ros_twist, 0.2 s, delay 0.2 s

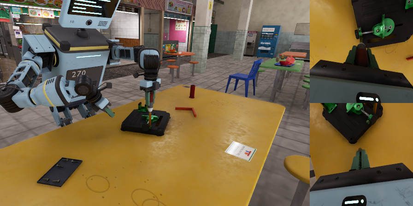R 523 -138 140, 10 58 -81, 99 -17 0, 4. L 634 29 187, 0 0 -100, -1 100 0, 30. Base. Camera 1229 -688 529, -58 74 -35, 78 63 3

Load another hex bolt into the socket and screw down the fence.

right_twist: {linear: {x: 0.000, y: 0.000, z: 0.000}, angular: {x: 0.00, y: 0.00, z: 0.00}}
right_gripper: {position: 0.000}
left_twist: {linear: {x: 0.001, y: 0.000, z: 0.015}, angular: {x: 0.00, y: 0.00, z: 0.00}}
left_gripper: {position: 0.001}
cmd_vel: {linear: {x: 0.000, y: 0.000}, angular: {z: 0.00}}
